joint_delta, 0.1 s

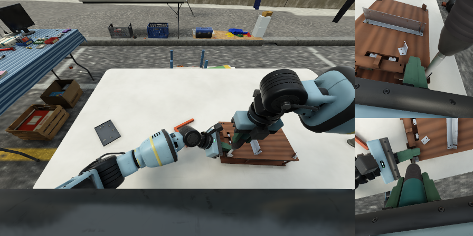R joints 104 55 -84 131 -92 93 -102, 367 -218 226, 1 -1 -100, -4 -100 1, 33. L joints 59 1 -69 79 75 -40 135, 396 -232 90, -4 -89 -44, -100 5 0, 0. Torso joints 458. Base. Camera 155 0 608, 62 0 -78, 0 -100 0

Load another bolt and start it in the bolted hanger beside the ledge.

R490502493501484490503468 L502497494490492494507500 T499 B500500500
